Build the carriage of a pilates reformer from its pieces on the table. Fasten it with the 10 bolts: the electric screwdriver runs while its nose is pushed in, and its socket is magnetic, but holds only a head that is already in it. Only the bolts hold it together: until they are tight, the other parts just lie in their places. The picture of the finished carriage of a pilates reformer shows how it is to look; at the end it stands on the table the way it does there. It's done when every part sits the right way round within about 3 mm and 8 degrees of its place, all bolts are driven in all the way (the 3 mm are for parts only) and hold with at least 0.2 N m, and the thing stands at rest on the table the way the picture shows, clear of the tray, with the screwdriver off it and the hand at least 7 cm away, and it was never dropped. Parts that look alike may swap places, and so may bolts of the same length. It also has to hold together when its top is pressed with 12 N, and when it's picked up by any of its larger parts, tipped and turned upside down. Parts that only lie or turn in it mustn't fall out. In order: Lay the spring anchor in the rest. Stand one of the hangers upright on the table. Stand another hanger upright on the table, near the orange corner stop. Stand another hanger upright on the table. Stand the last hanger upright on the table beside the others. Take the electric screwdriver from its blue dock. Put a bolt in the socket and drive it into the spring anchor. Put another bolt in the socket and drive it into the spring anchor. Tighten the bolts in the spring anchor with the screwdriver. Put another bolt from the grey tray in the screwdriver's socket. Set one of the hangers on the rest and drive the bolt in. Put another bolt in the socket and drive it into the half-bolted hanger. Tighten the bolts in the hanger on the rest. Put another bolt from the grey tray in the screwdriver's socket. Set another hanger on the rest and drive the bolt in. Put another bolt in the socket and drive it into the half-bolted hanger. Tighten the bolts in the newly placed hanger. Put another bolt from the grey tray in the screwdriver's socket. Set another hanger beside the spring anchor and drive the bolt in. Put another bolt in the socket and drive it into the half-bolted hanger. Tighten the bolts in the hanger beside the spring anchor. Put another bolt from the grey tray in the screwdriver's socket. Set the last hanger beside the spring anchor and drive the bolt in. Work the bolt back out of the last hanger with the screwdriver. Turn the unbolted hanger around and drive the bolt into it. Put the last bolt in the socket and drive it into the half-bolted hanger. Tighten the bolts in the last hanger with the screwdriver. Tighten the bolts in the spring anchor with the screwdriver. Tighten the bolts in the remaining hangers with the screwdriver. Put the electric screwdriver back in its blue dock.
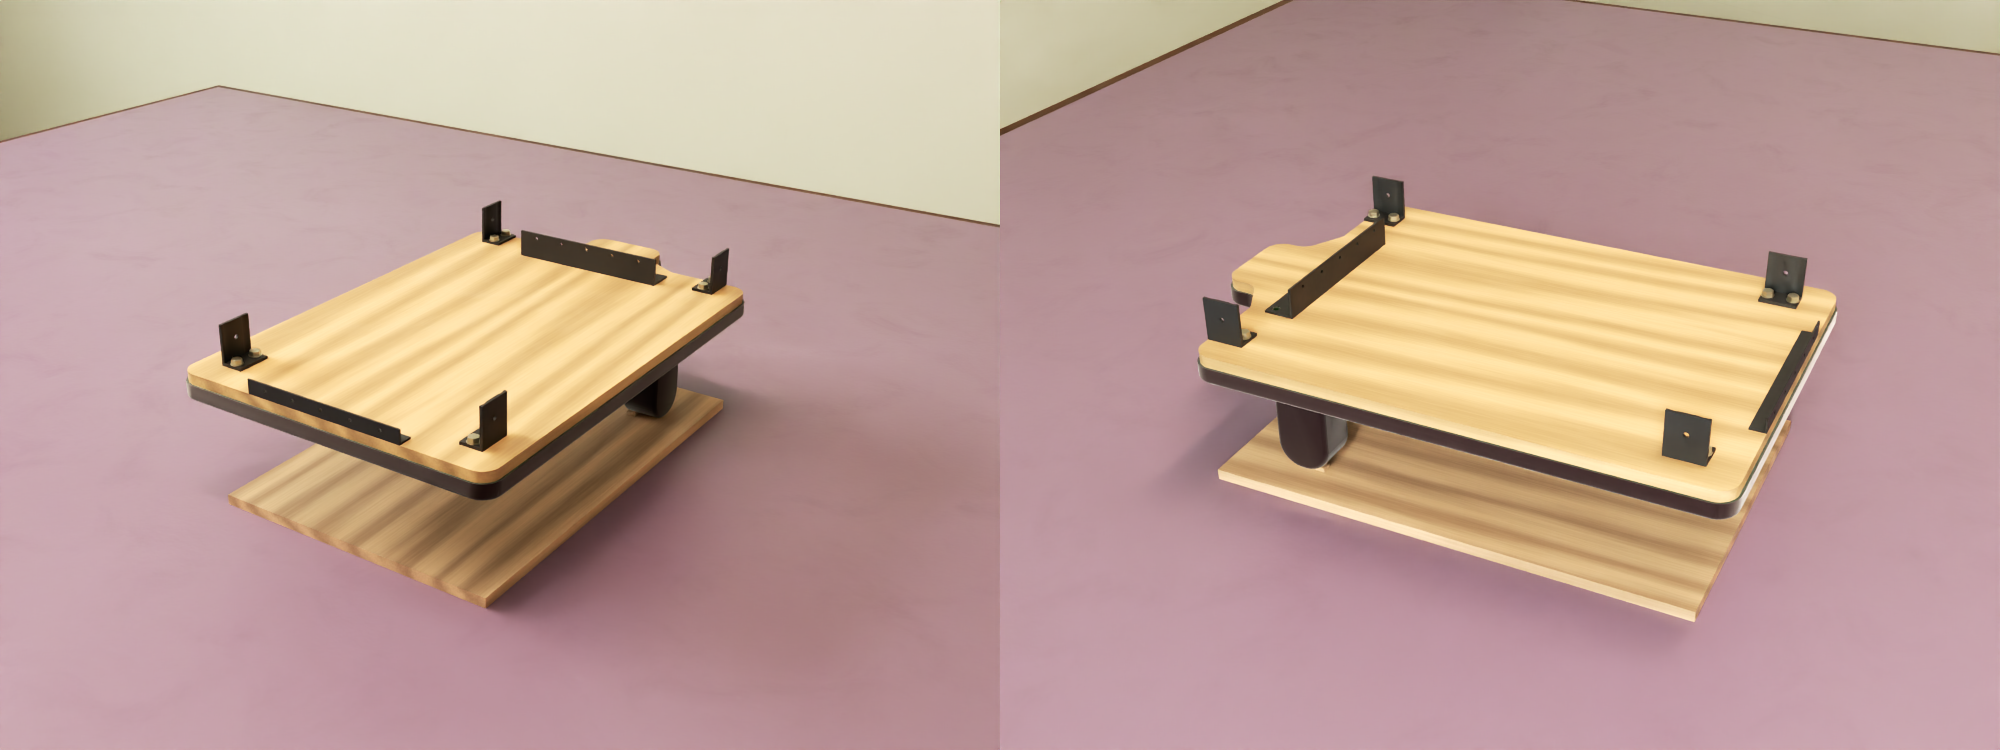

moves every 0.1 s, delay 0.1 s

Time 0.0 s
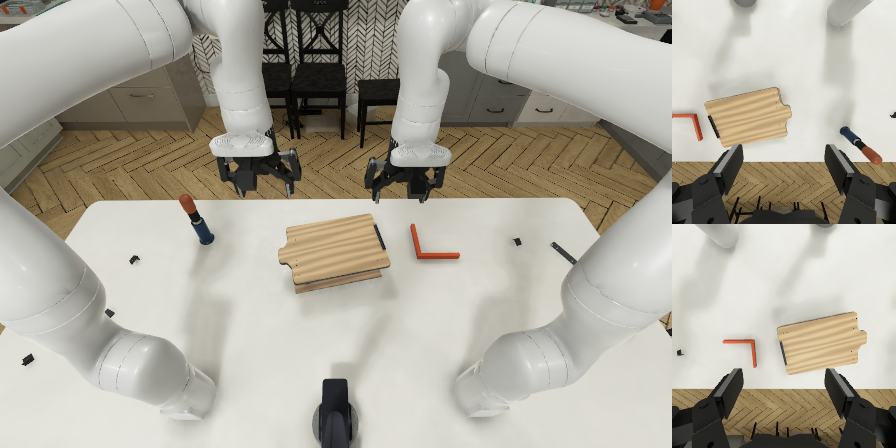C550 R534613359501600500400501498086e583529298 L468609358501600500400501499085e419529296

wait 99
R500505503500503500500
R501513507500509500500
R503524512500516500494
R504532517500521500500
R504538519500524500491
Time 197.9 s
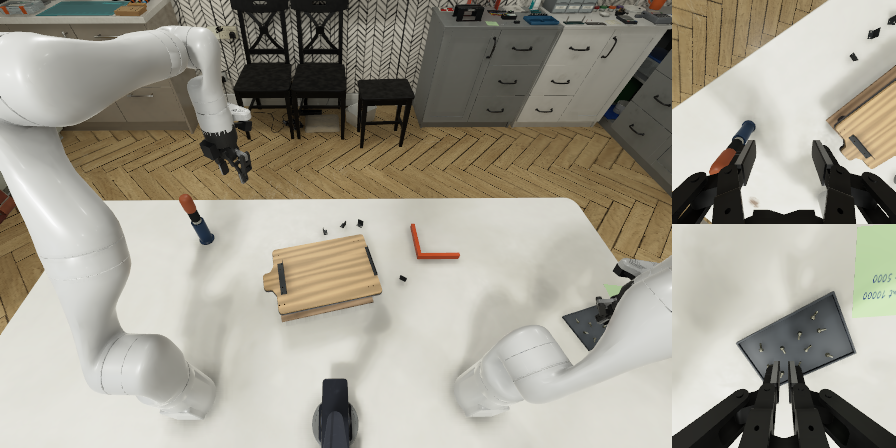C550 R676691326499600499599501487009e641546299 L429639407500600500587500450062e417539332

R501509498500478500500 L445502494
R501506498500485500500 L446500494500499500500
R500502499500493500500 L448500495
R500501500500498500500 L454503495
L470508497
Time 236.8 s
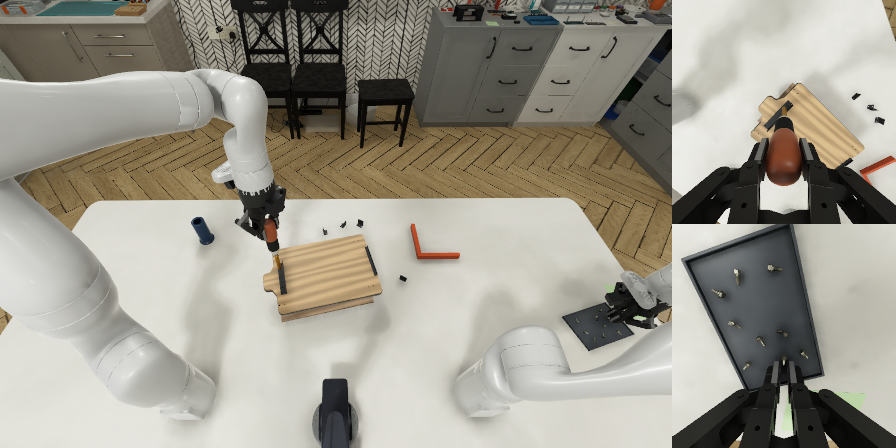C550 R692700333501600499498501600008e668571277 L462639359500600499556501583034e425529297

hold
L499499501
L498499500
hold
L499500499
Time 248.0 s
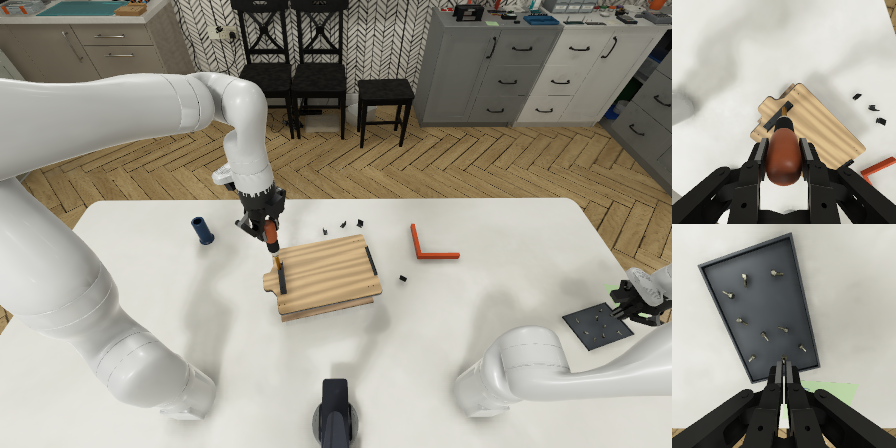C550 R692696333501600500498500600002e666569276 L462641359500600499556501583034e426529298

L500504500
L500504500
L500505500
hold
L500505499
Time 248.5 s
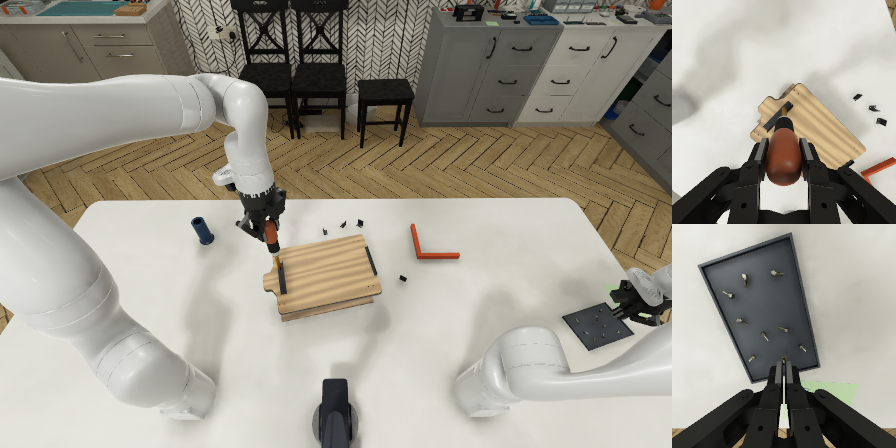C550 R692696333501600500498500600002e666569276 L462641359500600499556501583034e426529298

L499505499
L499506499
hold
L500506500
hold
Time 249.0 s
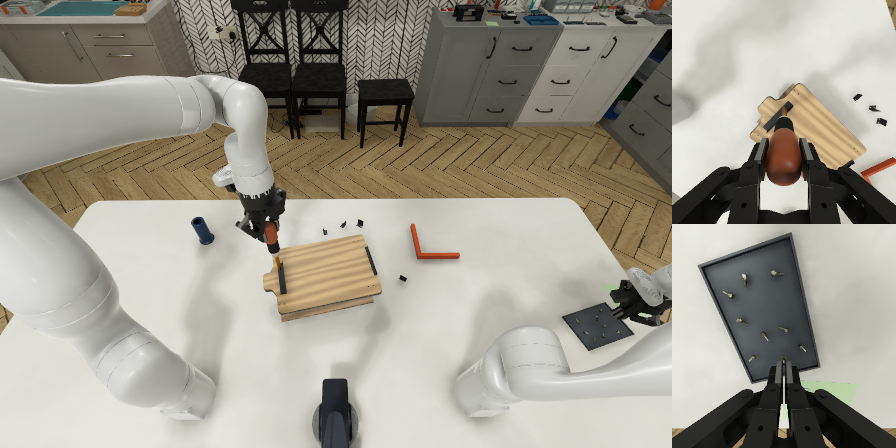C550 R692696333501600500498500600002e666569276 L462642359500600499556501583034e426529298

hold
hold
L499501499
L499497499
L499497500
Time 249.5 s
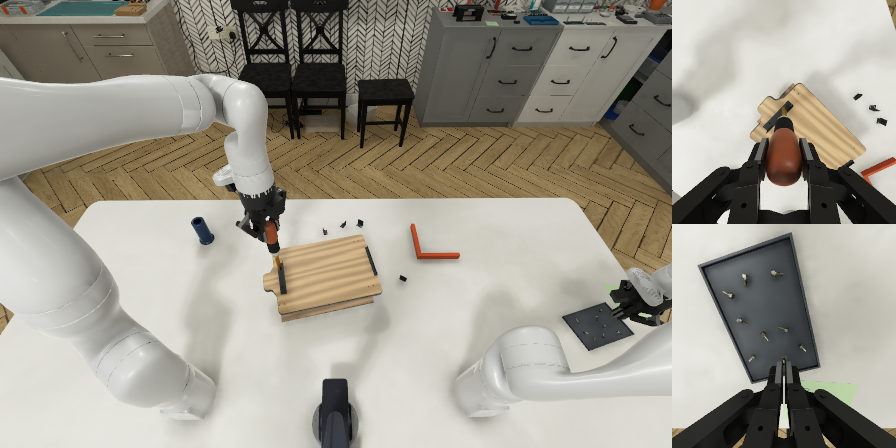C550 R692696333501600500498500600002e666569276 L462641359500600499556501583034e426529298

hold
hold
hold
hold
hold
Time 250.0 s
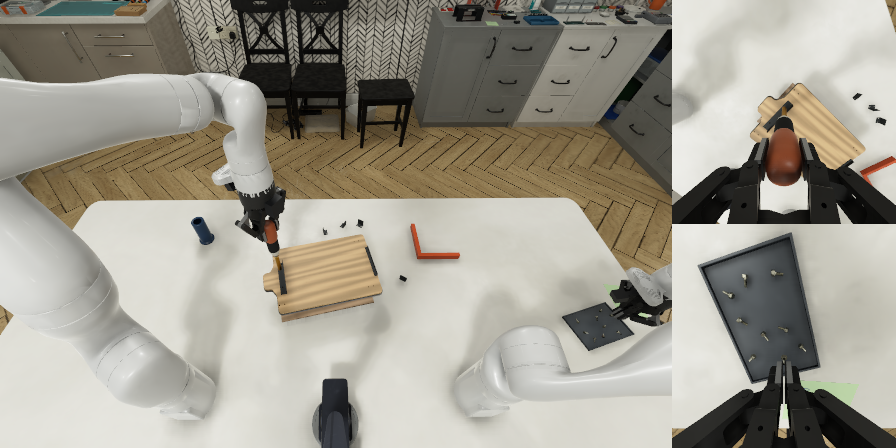C550 R692696333501600500498501600002e666569276 L462641359500600499556501583034e426529298

hold
hold
hold
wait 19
L500499500
L500499500501498501500
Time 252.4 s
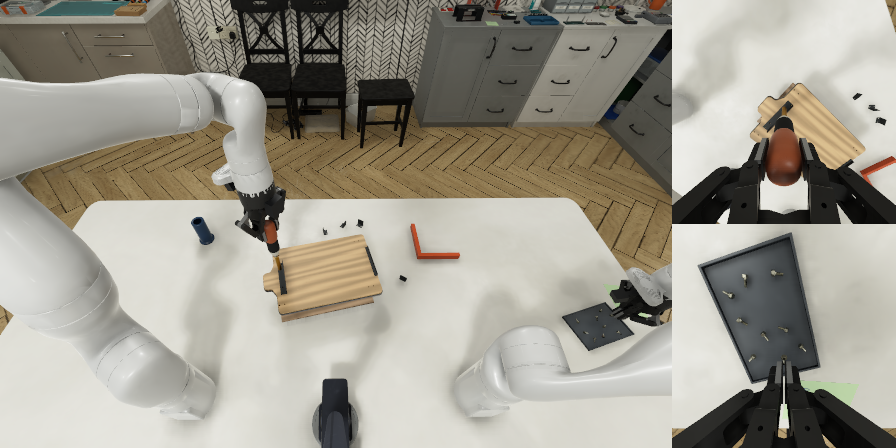C550 R692696333501600500498500600002e666569276 L462641359500600499556501583034e426529298

L500499500501496501500
L500498500500495500500
L500496500500496500500
L501496500500501500500
L501495500
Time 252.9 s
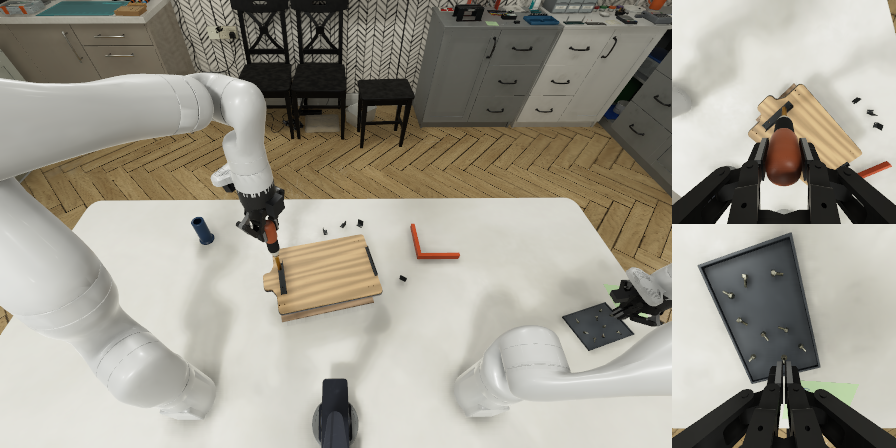C550 R692696333501600499498501600002e666569276 L462641359500600499551501586034e425529298

L500496500500500500500
L499495500500497500500
L499489499
L499485499
L499483500
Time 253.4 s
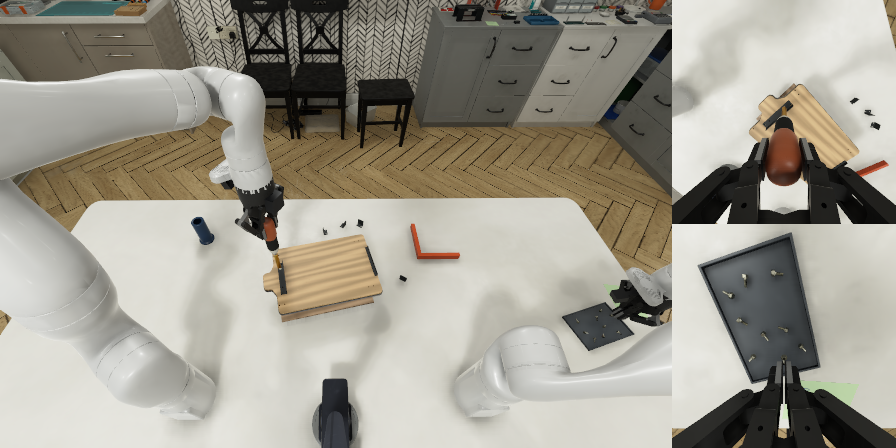C550 R692696333501600500498500600002e666569276 L462638359500600499550501586034e425529297

L499487500
L499492500
hold
hold
hold
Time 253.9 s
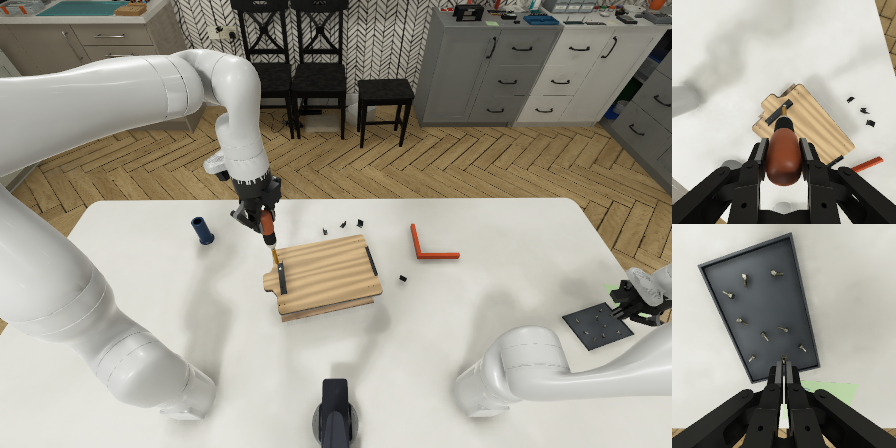C550 R692696333501600500498501600002e666569276 L461632359500600499551501586034e424529295

hold
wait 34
R500498500 L500498500
R500491501 L501491500
R497483501 L505483500500501500500
R483480503499499504500 L521481498500505500500
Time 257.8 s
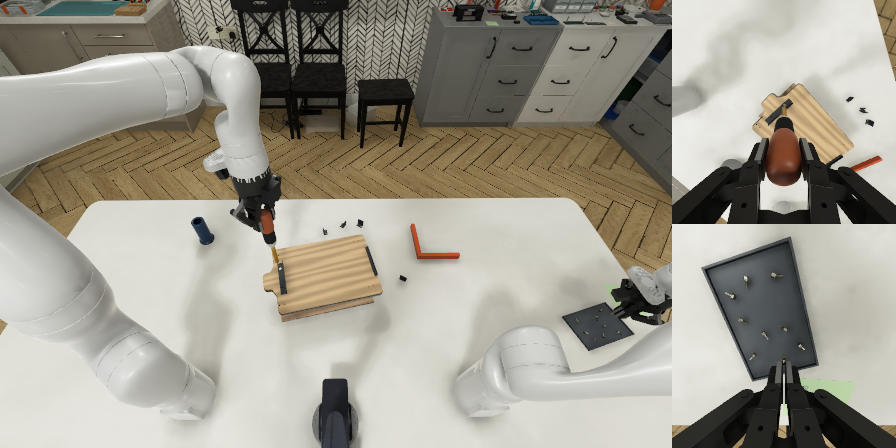C550 R692693333501600500498500600002e665568275 L461630359500600499551500586034e423529295

R466483505498498509500 L538485496500510501500
R454488506497497512500e500499502 L549489494500513501500
R447491507497497514500 L551489494500513500500
R444494508497497515500 L551488494500514500500
R443493510498497515500 L551488494500514500500
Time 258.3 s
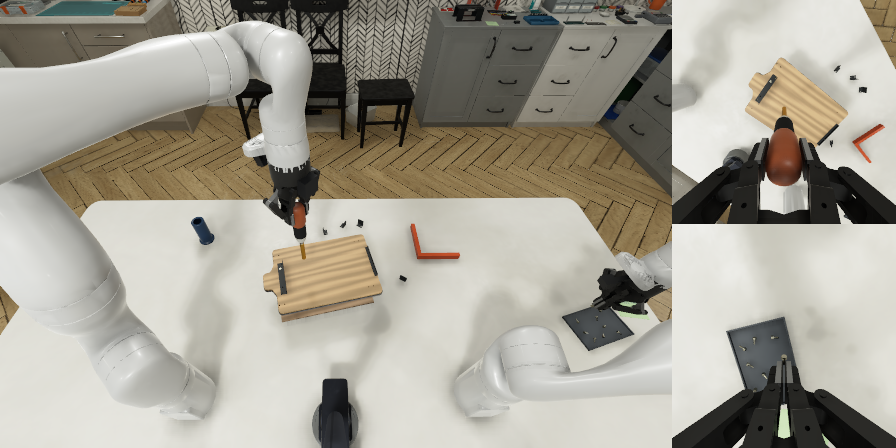C550 R671686336483598496494504600002e663565276 L483623357499600500566501575034e429530300

R443493509498497515500 L552490494500514499500
R445492508497497515500 L553490494500513499500
R445492508497497515500 L553490495500513500500
R445493509498497515500e511513512 L553489495500514500500
R444494508498497515500 L553489496500514500500
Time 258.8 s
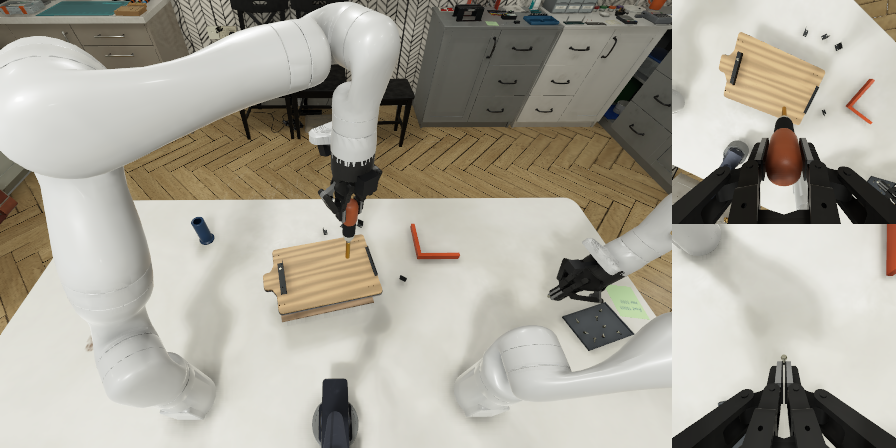C550 R642681341459591490488506599002e665567282 L511617354499600500583501556034e444535310

R444494507497497515500 L553489495500514499500
R445493508497497515500 L551492495500513499500
R445492508498497515500 L545496495500511500500
R445492508498497514500 L528506497500507500500
R444491508498498514500 L511513499
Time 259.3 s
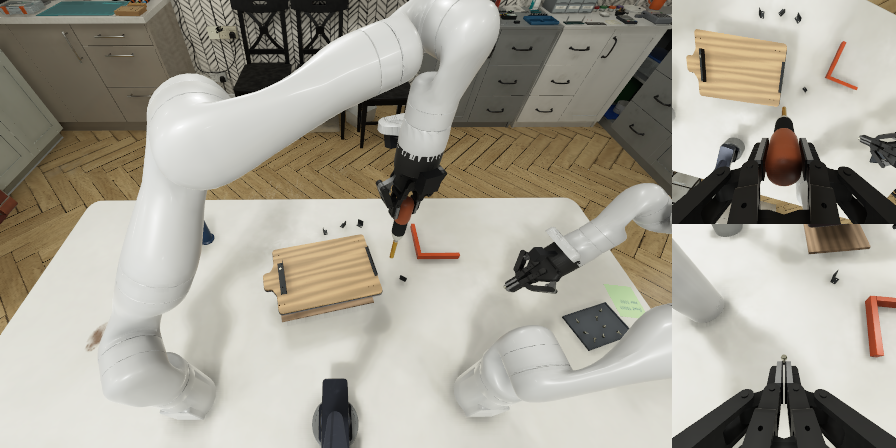C550 R613678345438577483480506598002e670574291 L536613351498600500594502535034e466546318

R444491508498498515500 L501510501
R444492508498498515500
R443493508497497515500
R443493508498497514500
R444492507498497514500
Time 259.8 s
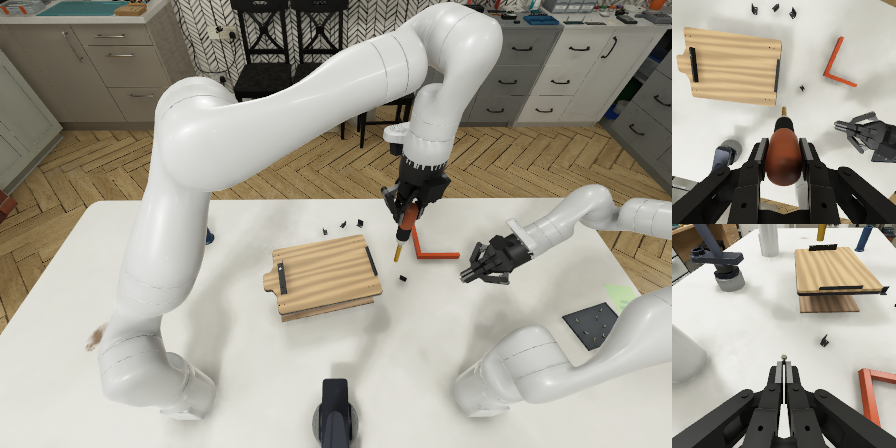C550 R583674349422557476473505596002e676586305 L538617351499600500594501534034e468547319

R445491507498498514500
R446492507498498515500
R447492508498498514500
R449492509498498514500
R453492509498498513500
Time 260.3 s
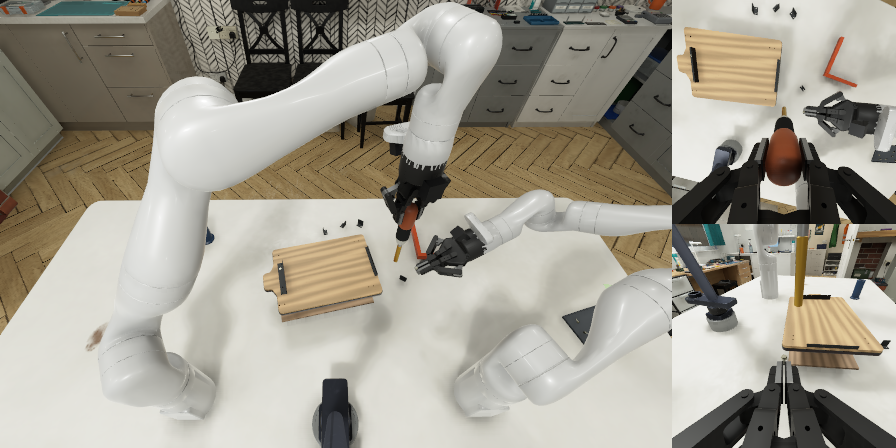C550 R554669353412535469467501595002e677605326 L537617351499600500594501534034e468547319

R467491507498499509500
R481490503499500505500
R492493502
hold
hold
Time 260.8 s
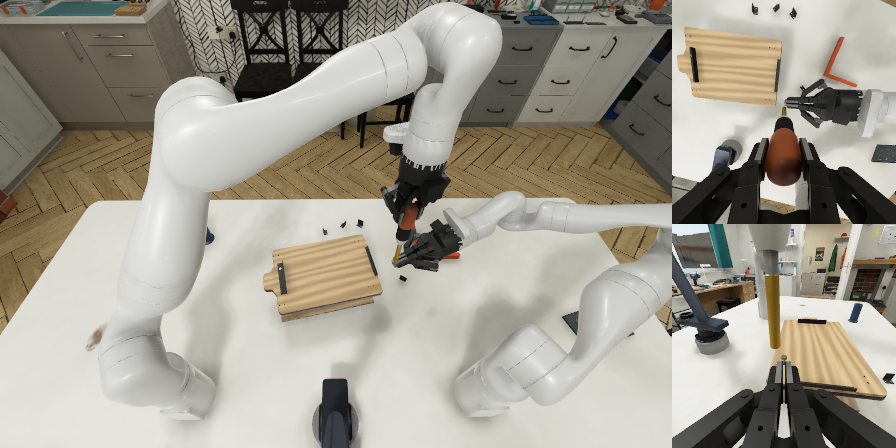C550 R542665355409524467466500594002e674617338 L537617351499600500594501534034e468547319

hold
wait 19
L500501502
L500503506
L499506507
L499506506
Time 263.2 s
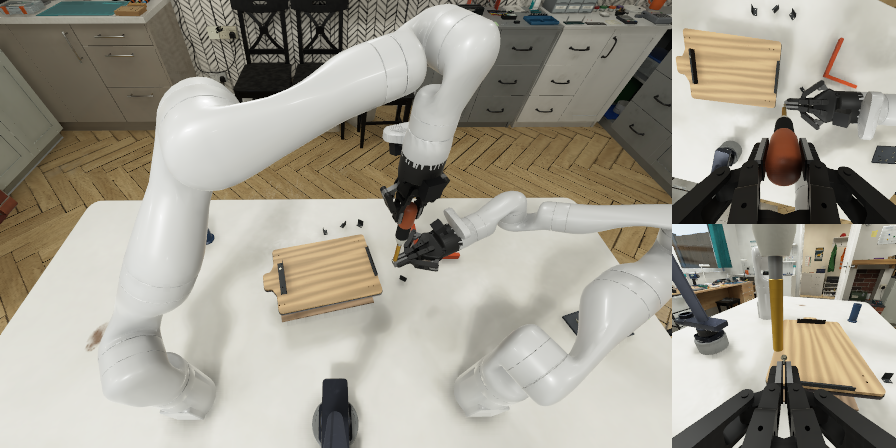C550 R542665355409524467466500594002e674617338 L537618353499600500594501534034e468547319

R500499500 L499505502500494500500
L499503501500485500500
L500501499500479500500
L500501499500477500500
L500501499500477500500
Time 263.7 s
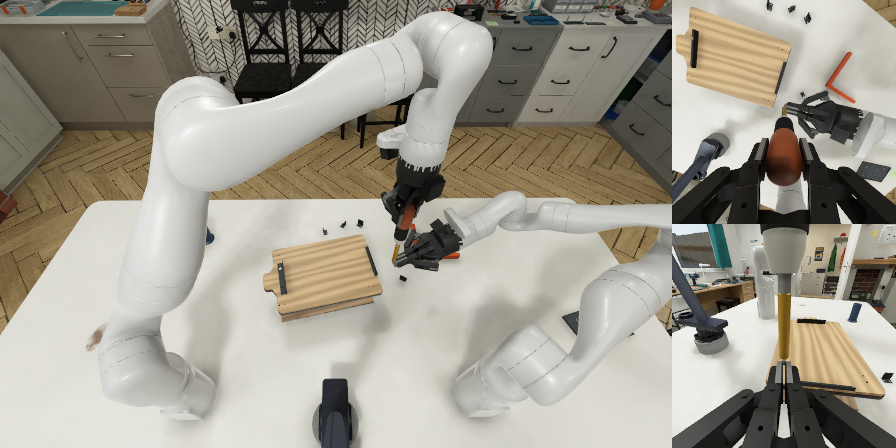C550 R542665355409524467466500594002e674617338 L537620354499600500584501555034e468547319

L500500500500477500500
L500499500500477500500
L500500500500476500500
L499500500500476500500
R500500500 L499500499500477500500
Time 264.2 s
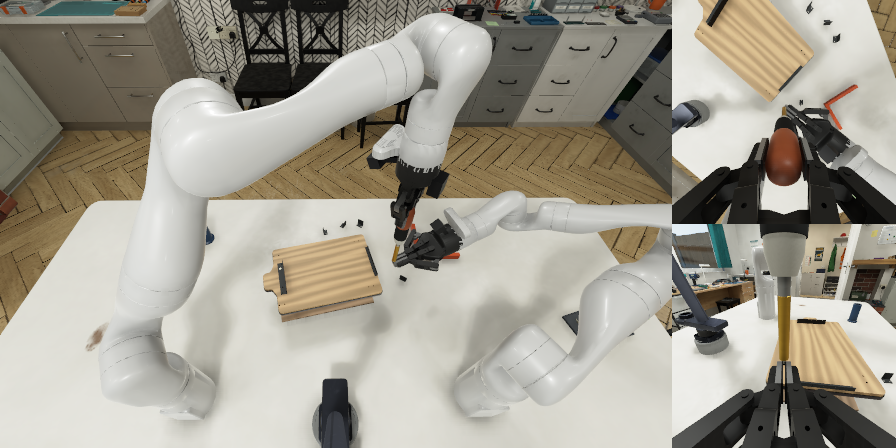C550 R542665355409524467466500594002e674617338 L537620353500600499552501585034e469546317

L499499499500477500500
L500499499500477501500
L501500499500477501500
L500500501500477501500
L500500501499477500500
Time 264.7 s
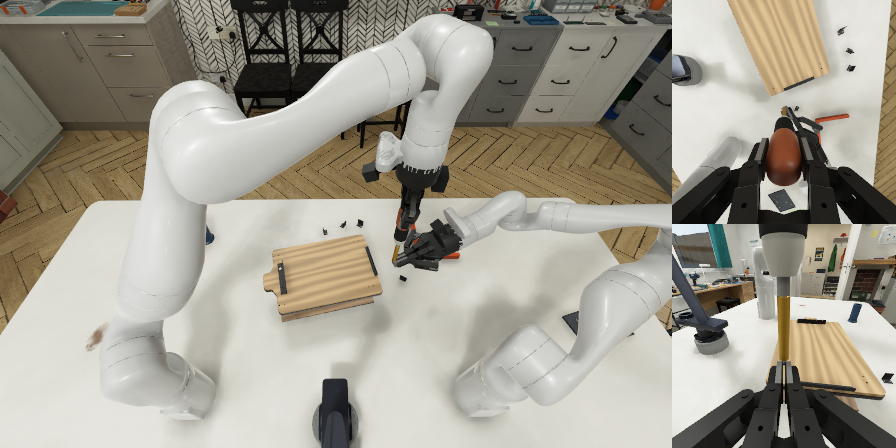C550 R542665355409524467466499594002e674617338 L537620352500600500516500599034e470546314

L500500500500477500500
L500500499500477501500
L500500499500477501500
L499500500500486500500
L499500499500500500500
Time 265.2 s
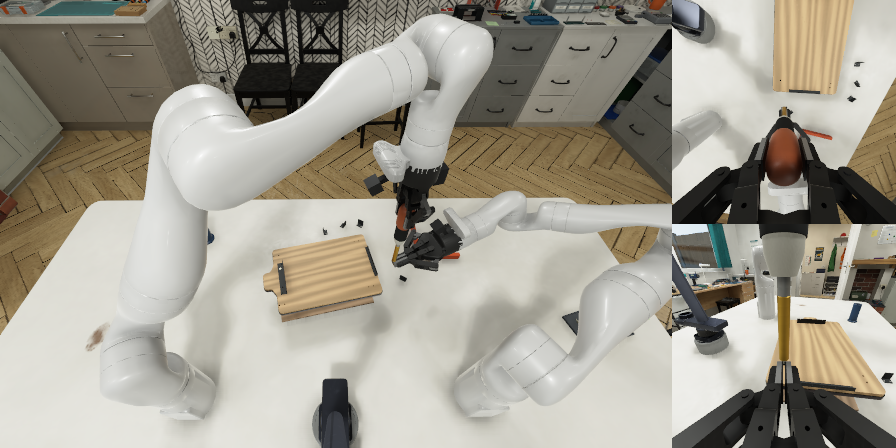C550 R542665355409524467466500594002e674617338 L538621353500600499470501595034e471547312

L500500500500506501500
L500500500500504501500
hold
hold
hold
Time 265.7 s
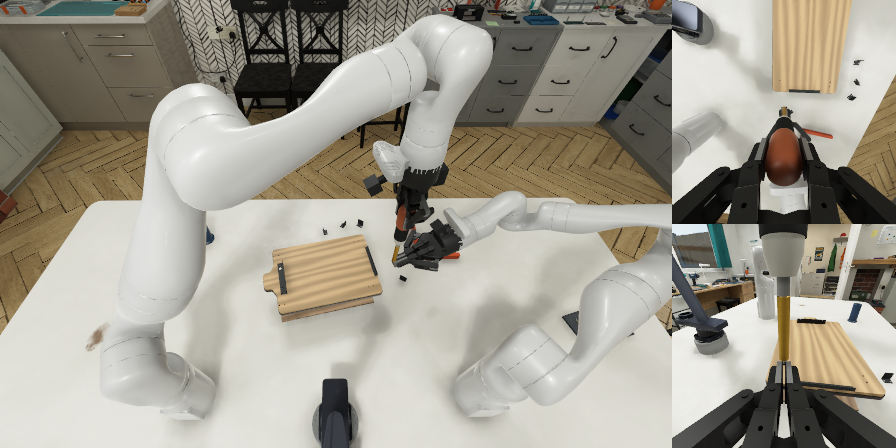C550 R542665355409524467466500594002e674617338 L538621352500600499474501597034e471546312

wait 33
R500500500500500500514
R500500500500500500506
hold
hold
R503500501 L500496500
R511499504 L498490500500501499500
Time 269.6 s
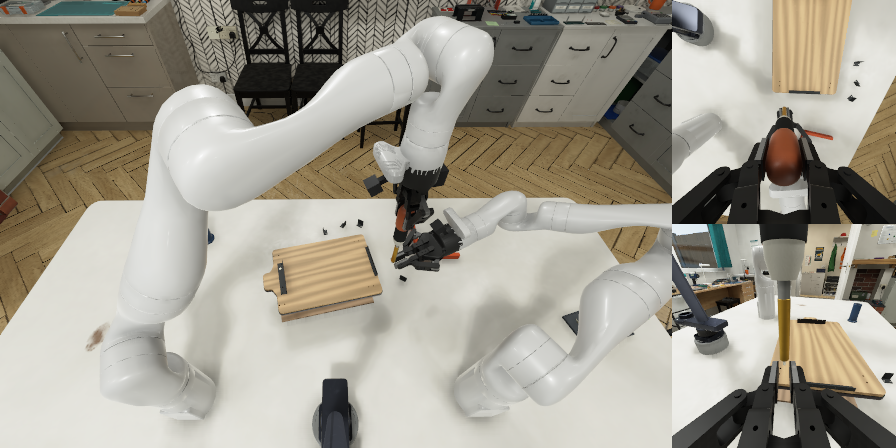C550 R542665355409524467466499594012e674617338 L538621352499600499474501597034e471547312

R521498506501499499500 L492487500500504499500
R532500502505496497500 L477493499500509500500
R540505496509492494500 L463502497500515500500
R548509491511489491500 L454506495500519500500
R552511489513487489500 L450505493500520500500
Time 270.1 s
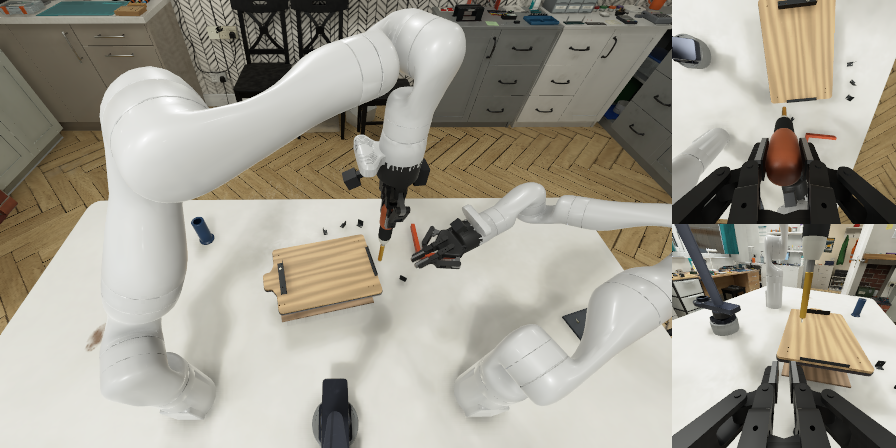C550 R557666355413533463459493591012e676612331 L526619352500600499491501600034e463541310

R554512488514487489500 L449506493500519501500
R553511487514486489500 L450505495500517501500
R553510487514486488500 L451505496500515500500
R553510487514486488500 L450506496500514500500
R554511487514487488500 L450506495500512501500
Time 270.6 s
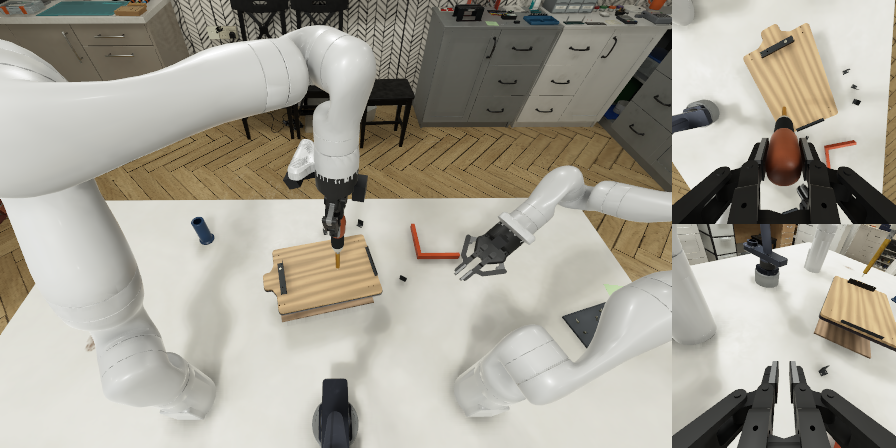C550 R586671349431559458438482576012e677598320 L499623349500600499524500597034e440532302

R554512487514487488500 L450506495500510501500
R553512488514486488500 L449505495500508500500
R552512489514486488500 L449506495500506500500
R552512489515487488500 L454509494500506501500
R553511489515487488500e500489463 L463512495500505501500
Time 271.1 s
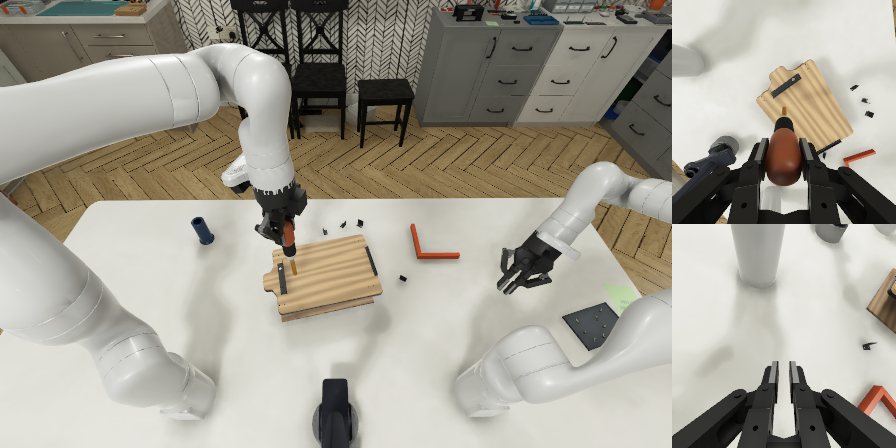C550 R613677342455581463418479554012e677588305 L472627346500600500539500592034e423529291

R554511489514487488500 L479515498
R554510489514487488500 L493514500
R554511489514487488500 L500508500
R555511490515487488500
R555512489515487488500
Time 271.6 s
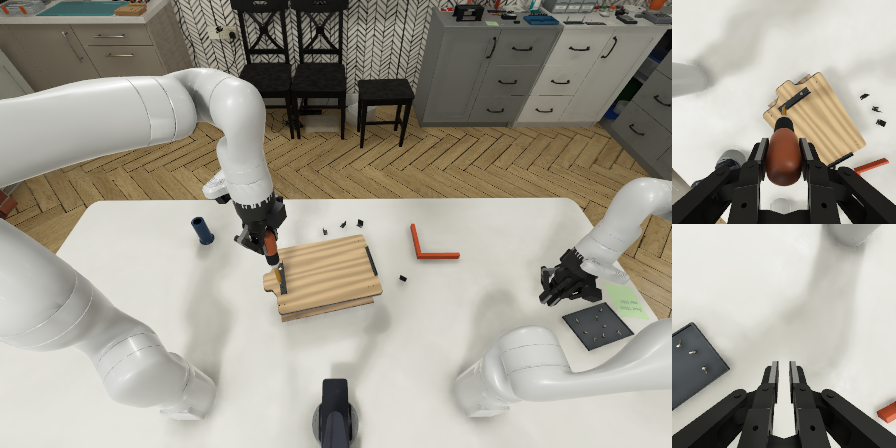C550 R639682337477595477406485531012e677584283 L464633345500600499542501591034e419528287

R553512489515487488500e497509448
R549513490514488489500
R541515492511490490500
R524518496507494494500
R508517499
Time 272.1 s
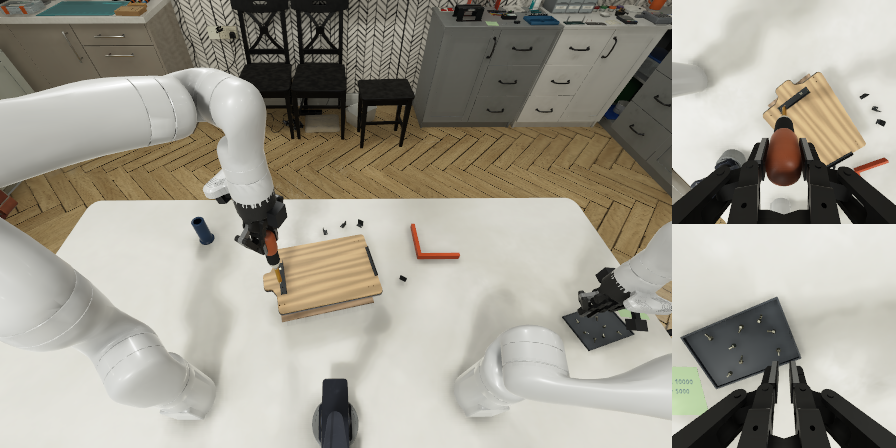C550 R666690331499600499400499507012e675590258 L465633345500600500542501591034e419528287

R500510500
hold
R500500501500500499500 L499499500
hold
hold
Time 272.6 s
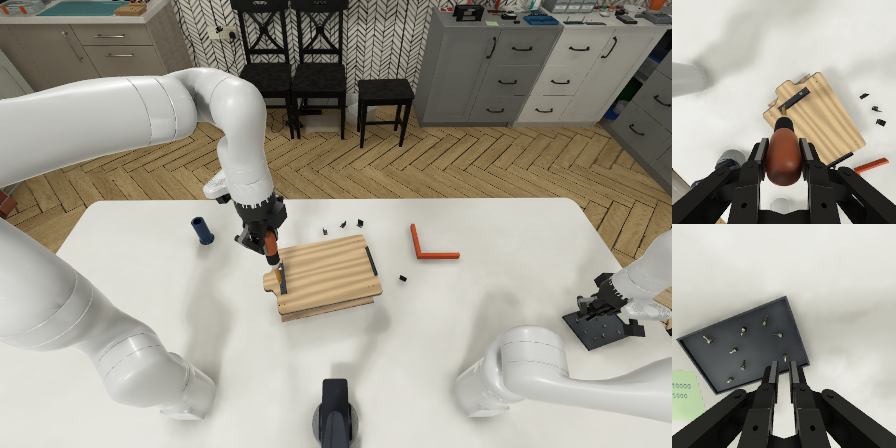C550 R667694331500600500400500506012e676593256 L465633345500600500542501591034e419528287

hold
hold
hold
hold
hold
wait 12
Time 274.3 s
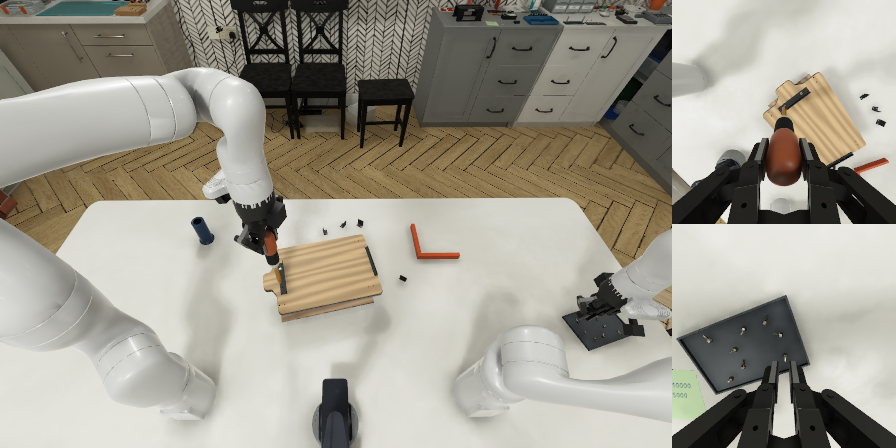C550 R667694331501600500400501506012e676593256 L464633345500600500542501591034e419528287

hold
hold
hold
hold
hold
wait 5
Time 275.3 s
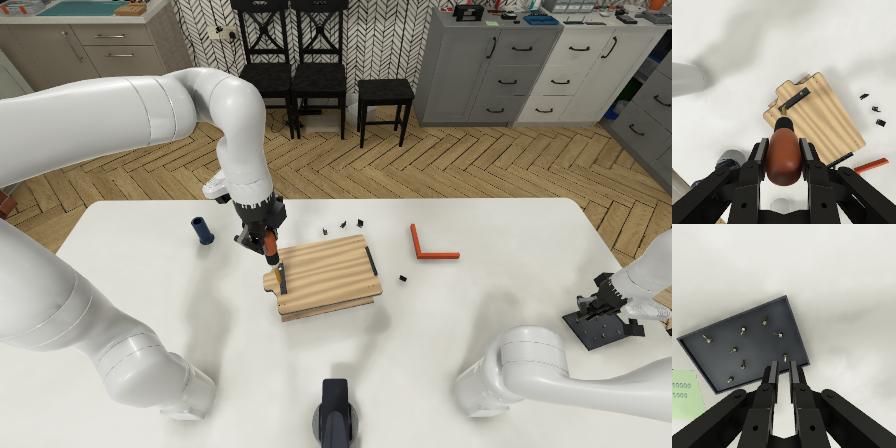C550 R667694331501600500400501506012e676593256 L464633345500600500542501591034e419528287

hold
hold
hold
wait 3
R499504499 L501502500
R499510498 L501508500
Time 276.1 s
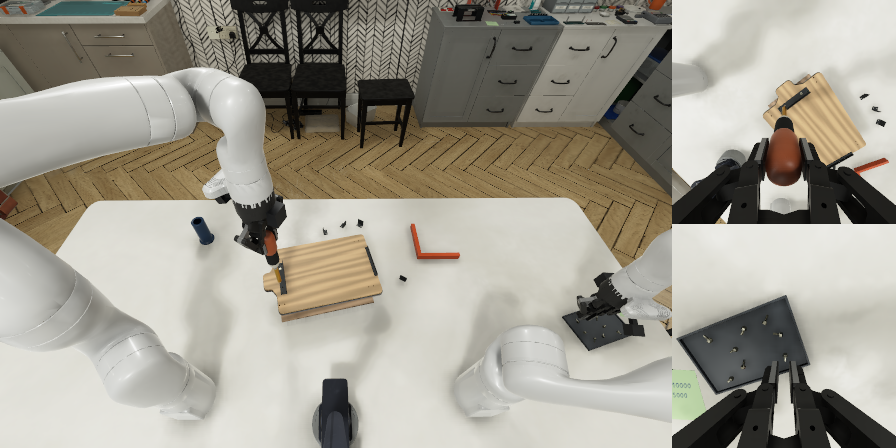C550 R667694331501600500400501506012e676593256 L464633345500600500542501591034e419528287

R499512497e504510498 L501511500
R499508499 L501509500
R499505500 L501506500
R499504501 L501505501
R500504500 L500504501
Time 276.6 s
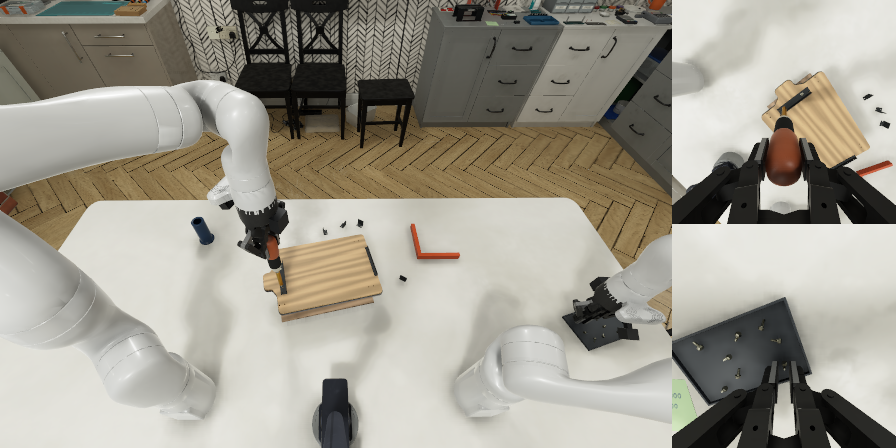C550 R667698330501600501400501506012e677596256 L465637345500600499542501591034e420528289

R500503500 L500503500
R500503500
L500501499
R500500500 L501500499
L502499499
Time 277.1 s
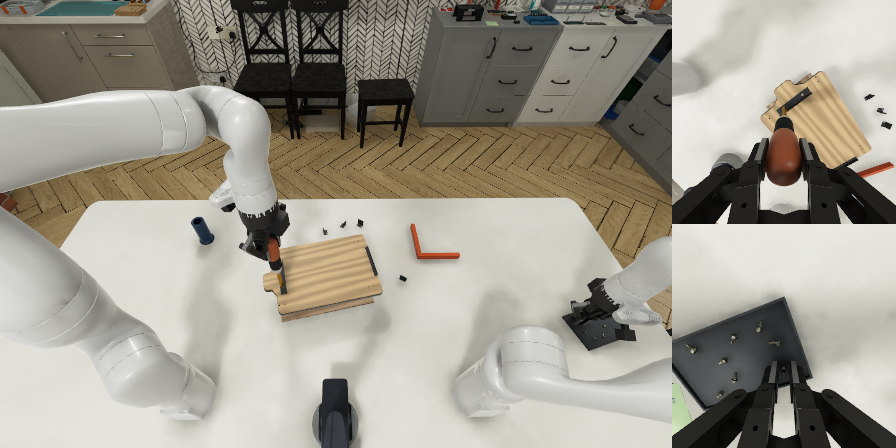C550 R667700330501600500400500506012e678597256 L465640346500600500542501591034e421528289

L502498501
L501499502
L499500502
L498500501
L498500500
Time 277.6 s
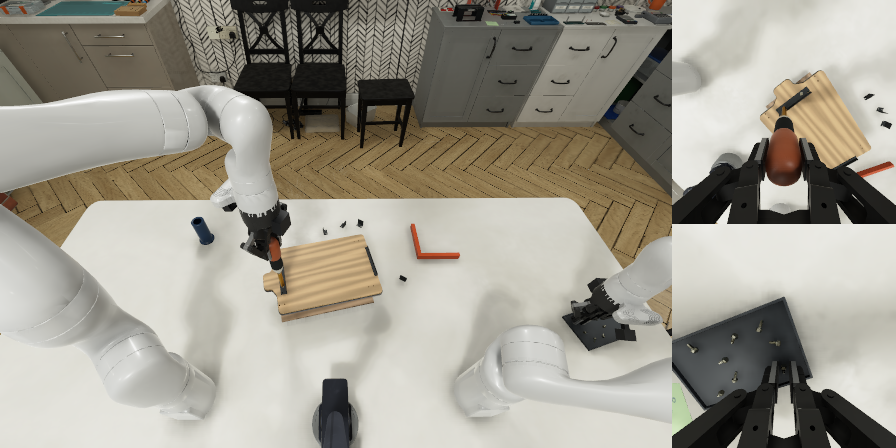C550 R667700330501600500400501506012e678597256 L466639346500600500542501591034e421528290

L498500498
L499500498
L501500498
hold
L501501500
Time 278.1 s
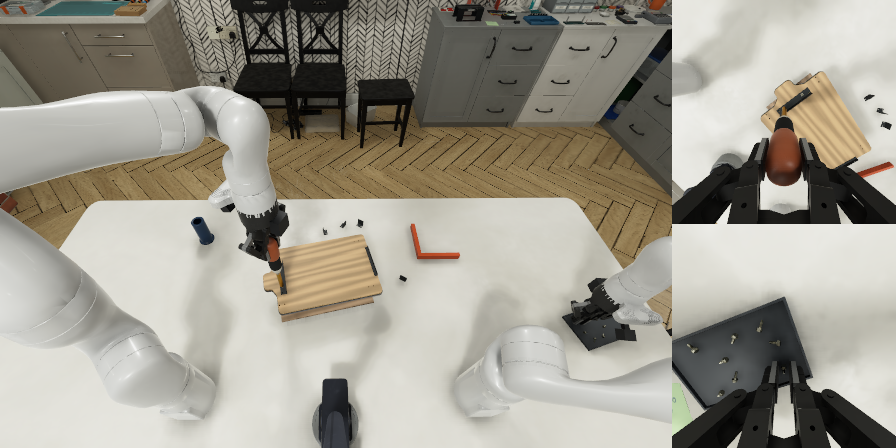C550 R667700330501600500400501506012e678597256 L465639345500600500542500591034e421528289

L500500501
hold
hold
L500499501
hold
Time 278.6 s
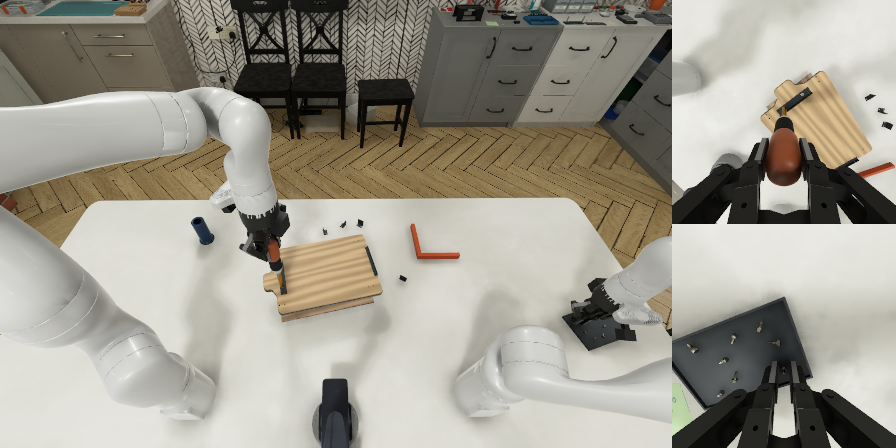C550 R667700330501600500400501506012e678597256 L465640346500600500542501591034e421528289

hold
hold
hold
hold
hold
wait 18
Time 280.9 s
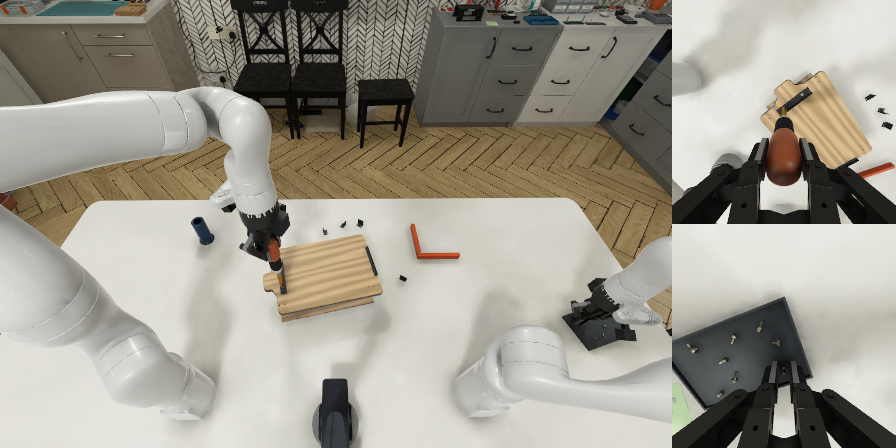C550 R667700330501600500400501506012e678597256 L465640346500600499542501591034e421528290

hold
hold
hold
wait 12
R500500500500500500488
L500500500
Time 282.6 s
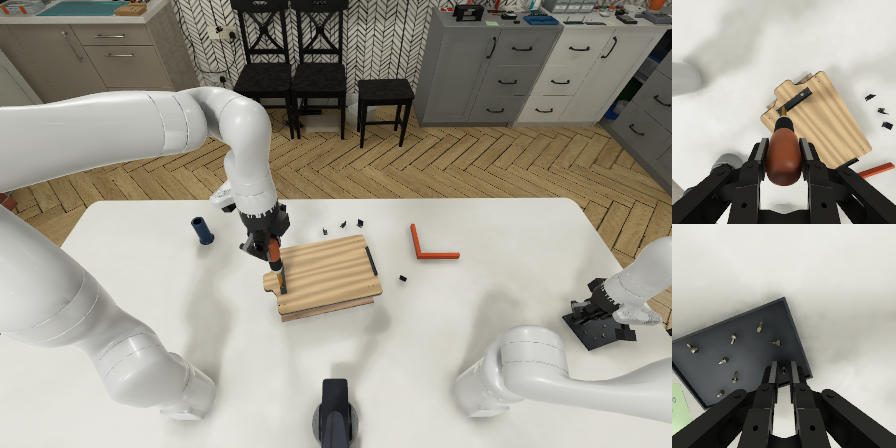C550 R667700330501600500400501506012e678597256 L465640346500600499542501591034e421528290

hold
hold
hold
L500500500
L499500500
L500500499
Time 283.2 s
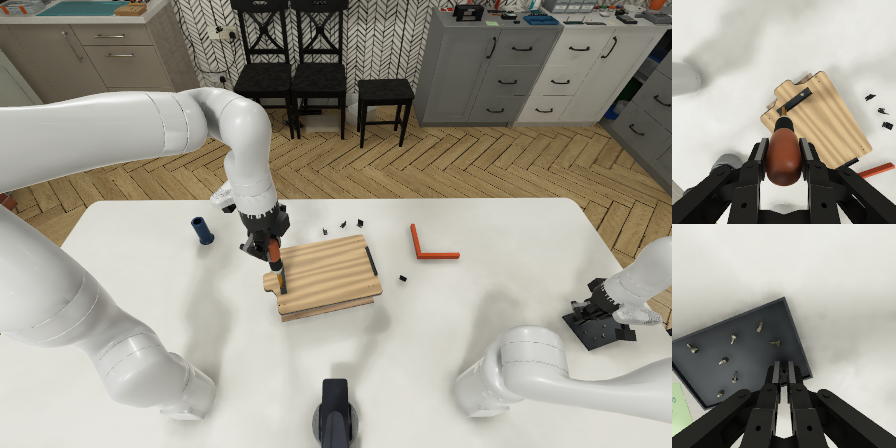C550 R667700330501600500400501506006e678597256 L465640346500600499542501591034e421528290

L501499499
L502499500
L501499502
hold
L499499501
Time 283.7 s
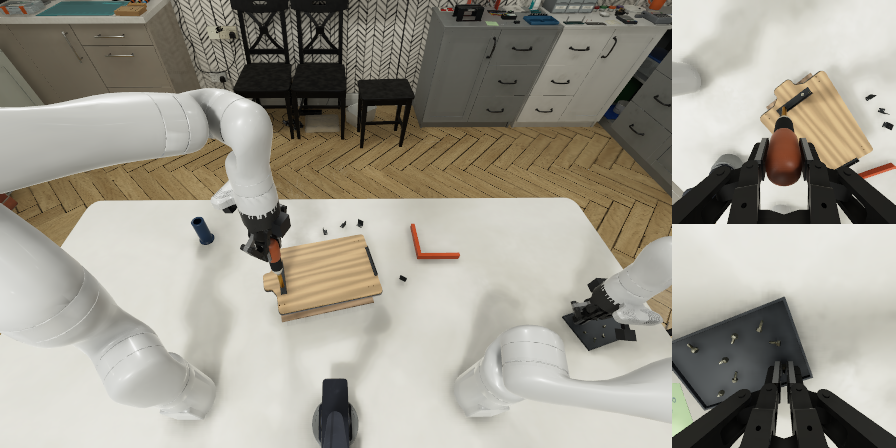C550 R667700330501600500400501506006e678597256 L465640346499600499542501591034e422529290

L499499500
L499499498
L501499499
L502500500
L501500501
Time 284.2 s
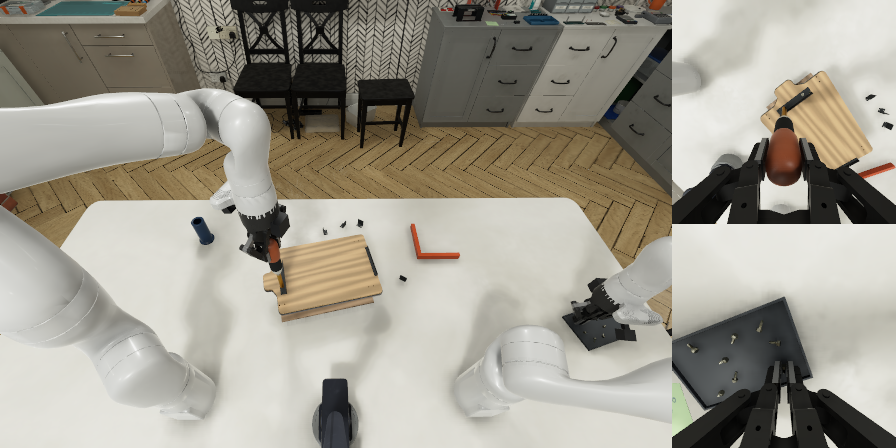C550 R667700330501600500400501506006e678597256 L465640345500600500542500591034e421528290

L500500502
L498499501
L498499500
hold
L501500500
